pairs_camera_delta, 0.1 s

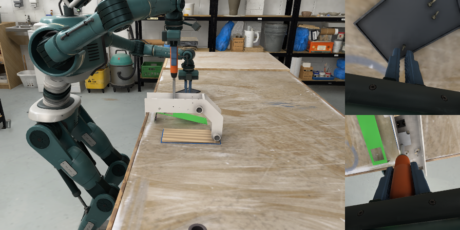R 6 -208 1126, 0 91 41, -4 41 -91, 29. L 88 -139 1690, -1 92 39, 100 -1 4, 10. Base. Camera 560, 0 -92 -39

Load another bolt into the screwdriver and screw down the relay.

R: position x=+0 y=-1 z=+0 grip=-29 | L: position x=+0 y=+0 z=+0 rotation rx=+0.0 ry=+0.1 rz=+0.0 | base forward=+0 left=+0 turn_left=+0.0
